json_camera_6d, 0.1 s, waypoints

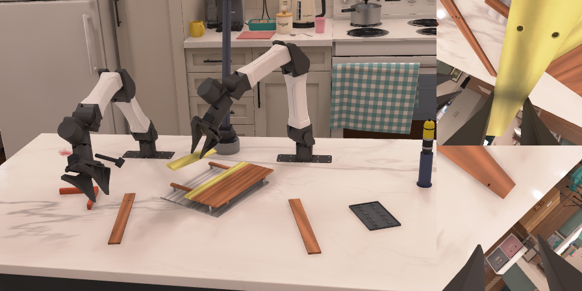R -347 145 1707, 22 89 -40, 75 -42 -51, 56. L -67 25 1864, -50 84 -18, 85 45 -29, 31. Camera 1634, -6 -92 -38
{"right": {"position": [-0.347, 0.145, 1.707], "rotation": [0.620, 0.192, 0.761, 0.753, -0.418, -0.509], "gripper": 0.056}, "left": {"position": [-0.067, 0.025, 1.864], "rotation": [0.161, 0.301, 0.940, 0.848, 0.445, -0.287], "gripper": 0.031}}

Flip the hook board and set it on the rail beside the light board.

{"right": {"position": [-0.339, 0.144, 1.713], "rotation": [0.571, 0.184, 0.800, 0.792, -0.378, -0.479], "gripper": 0.055}, "left": {"position": [-0.059, 0.027, 1.878], "rotation": [0.212, 0.291, 0.933, 0.859, 0.400, -0.320], "gripper": 0.027}}
